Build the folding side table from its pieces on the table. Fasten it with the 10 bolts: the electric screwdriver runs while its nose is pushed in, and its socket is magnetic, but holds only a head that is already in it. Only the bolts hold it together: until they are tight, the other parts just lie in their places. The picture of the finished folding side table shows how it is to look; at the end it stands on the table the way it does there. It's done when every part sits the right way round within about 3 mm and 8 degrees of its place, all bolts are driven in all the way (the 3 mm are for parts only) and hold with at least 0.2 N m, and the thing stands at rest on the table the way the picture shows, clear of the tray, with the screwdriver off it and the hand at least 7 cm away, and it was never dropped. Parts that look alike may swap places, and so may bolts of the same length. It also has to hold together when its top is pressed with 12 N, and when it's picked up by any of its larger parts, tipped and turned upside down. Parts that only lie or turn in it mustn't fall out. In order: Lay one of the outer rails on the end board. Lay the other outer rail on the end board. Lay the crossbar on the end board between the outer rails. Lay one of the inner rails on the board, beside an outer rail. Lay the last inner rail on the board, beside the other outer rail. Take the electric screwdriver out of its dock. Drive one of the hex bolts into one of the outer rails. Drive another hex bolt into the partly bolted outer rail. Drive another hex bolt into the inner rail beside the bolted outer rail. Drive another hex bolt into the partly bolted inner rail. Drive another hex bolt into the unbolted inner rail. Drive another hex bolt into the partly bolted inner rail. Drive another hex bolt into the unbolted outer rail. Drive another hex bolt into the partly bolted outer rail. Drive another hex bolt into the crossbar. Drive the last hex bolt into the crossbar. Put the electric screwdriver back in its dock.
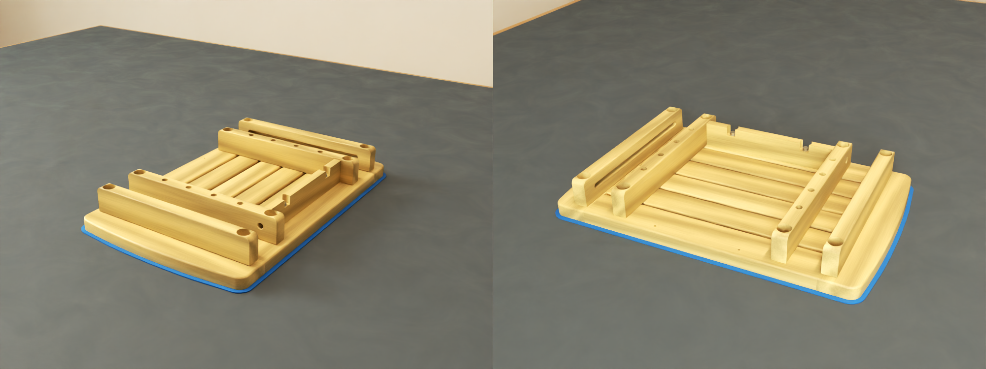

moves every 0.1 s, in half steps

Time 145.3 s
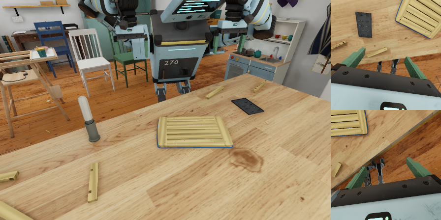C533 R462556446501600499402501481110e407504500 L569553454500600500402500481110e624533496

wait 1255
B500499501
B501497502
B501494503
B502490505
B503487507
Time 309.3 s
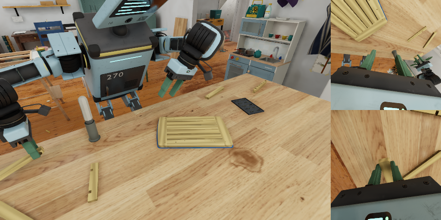C533 R397605348509600501563495422027e328565390 L499574386448586498443464426049e541546463

R567486522507472479500 L457542426501488531500
R568484521508470477500 L458542428499486530492
R568482521508470477500 L463536434499488527500
R566484521505472477500 L467528447501490523497
R564484520505472477500 L475520462499492516500
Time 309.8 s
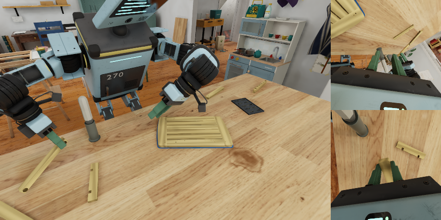C533 R415600354528595512580484442027e335570385 L488584369429570492462453420033e525556451

R566484521507472479500e531510479 L484512474499496510500
R567484522507472479500 L493506487
R566484524507472479500
R567482525507472479500
R567484525507472479500
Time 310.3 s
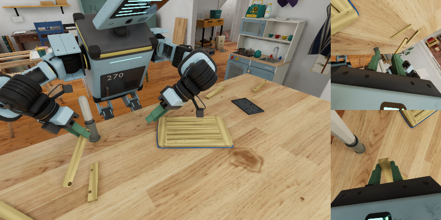C533 R434596361541587528588470464027e346574379 L487585367427568491464451420033e520557448

R568484521507472479500
R568484521507472479500
R569482524507472479500
R566480527505472477500
R563480524505472477500e553510487
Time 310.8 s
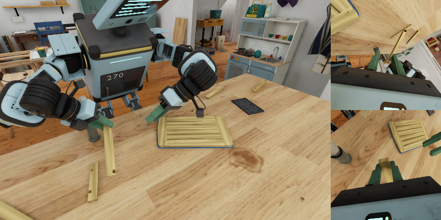C533 R452591367548575545587453486027e361580375 L487585367427568491464451420033e520557448

R563482521507472479500
R563482521507472479500
R561484522507472479500
R556484520505476480500
R546486516504480484500
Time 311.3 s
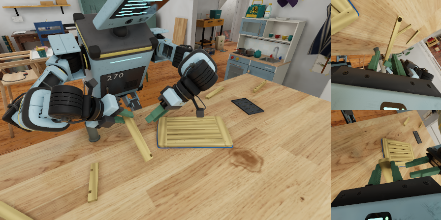C533 R469586373548563561577437504027e379583372 L487585367427568491464451420033e520557448

R530488512503486489500
R519492507503492491500
R509496503501496496500 L499500499
hold
hold
